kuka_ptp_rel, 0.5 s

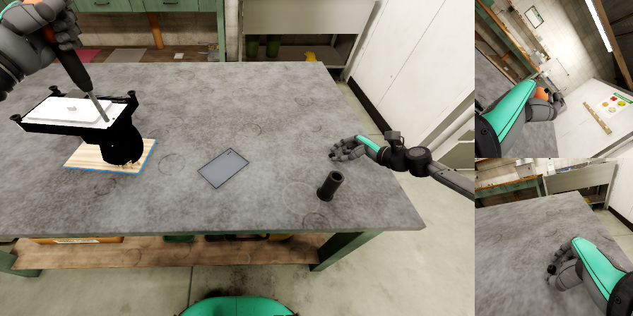R joints 37 61 -50 72 127 -24 -9, 584 -344 15, 18 70 -69, 97 -24 0, 17, tips 15 24 124, 15 69 125, 6 43 74, -10 40 66, -22 39 59. L joints 13 40 15 128 66 -34 79, 524 233 441, 45 -88 11, -88 -46 -11, 0, tips 36 -64 103, 20 -37 69, 5 -35 69, -9 -33 63, -22 -32 59. Torso joints 243. Base. Camera 137 -1 531, 64 -1 -77, -1 -100 0

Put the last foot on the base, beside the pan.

R: PTP_REL {A1 -0.19, A2 0.06, A3 0.10, A4 0.12, A5 0.08, A6 0.08, A7 -0.10}
R: GRIP(9.7)
R: SET_thumb({thumb_x 0.0, thumb_y 4.9, thumb_z 0.0})
R: SET_index({index_x 0.3, index_y -4.2, index_z 0.0})
L: SET_ring({ring_x -1.4, ring_y 0.4, ring_z 1.1})
L: SET_little({little_x 0.7, little_y -0.9, little_z 0.0})
